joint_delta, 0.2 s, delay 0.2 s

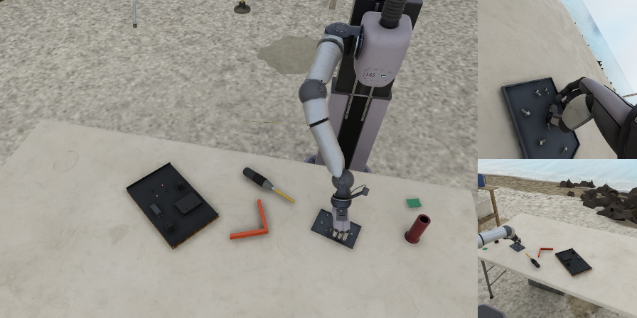R joints 87 17 49 64 62 27 -110, 630 -57 8, 0 0 -100, 99 15 0, 2, tips 14 28 91, 15 50 92, 5 36 63, -8 34 56. Torso joints 782. Base. Camera 1311 -244 1125, -64 -15 -76, -21 98 -1

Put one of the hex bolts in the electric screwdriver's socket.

R491494499486501494497499t500500500i500500501m500500499r500500500 B500500500
